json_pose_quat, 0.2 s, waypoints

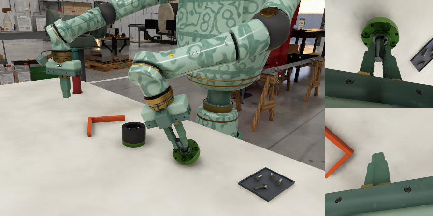R 546 -274 102, 0 0 -100, 52 -86 0, 0. L 460 199 65, -37 20 -91, -46 81 37, 15. Base. Camera 915 600 367, -66 -68 -33, -72 69 3
{"right": {"position": [0.546, -0.274, 0.102], "rotation": [0.000, 0.963, 0.269, -0.001], "gripper": 0.000}, "left": {"position": [0.460, 0.199, 0.065], "rotation": [0.152, 0.272, -0.938, -0.151], "gripper": 0.015}, "base": [0.000, 0.000, 0.000]}

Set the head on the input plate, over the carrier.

{"right": {"position": [0.545, -0.274, 0.102], "rotation": [0.000, 0.963, 0.269, 0.000]}, "left": {"position": [0.459, 0.193, 0.085], "rotation": [0.142, 0.275, -0.939, -0.148], "gripper": 0.000}}
